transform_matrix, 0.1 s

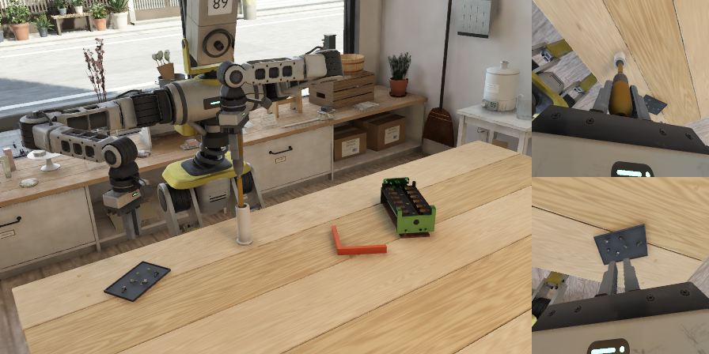R 365 -372 147, 0 0 -100, 54 -84 0, 12. L 329 -63 274, 0 0 -100, 73 -68 0, 30. Base. Camera 1512 -602 760, -81 43 -40, 48 87 -5
right matrix: 0.843 0.538 -0.001 0.365 0.538 -0.843 0.000 -0.372 -0.001 0.000 -1.000 0.147; gripper: 0.012
left matrix: 0.678 0.735 0.002 0.329 0.735 -0.678 -0.004 -0.063 -0.002 0.004 -1.000 0.274; gripper: 0.030
base: 0.000 0.000 0.000

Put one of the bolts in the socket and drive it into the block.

left matrix: 0.679 0.734 0.003 0.329 0.734 -0.679 -0.003 -0.062 -0.001 0.004 -1.000 0.279; gripper: 0.020
